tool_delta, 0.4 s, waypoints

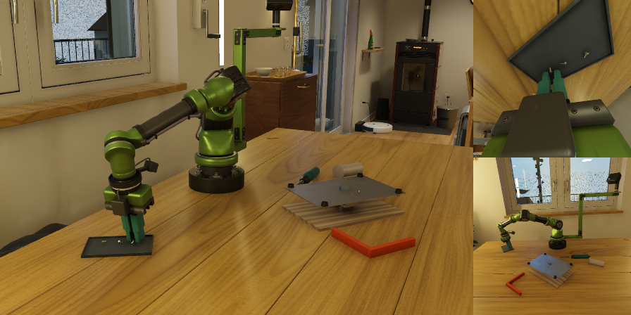R -226 465 1067, 7 98 20, -95 0 32, 10. Camera 1244, 0 26 97, 100 -1 0

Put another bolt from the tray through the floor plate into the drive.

R500500500500500500490
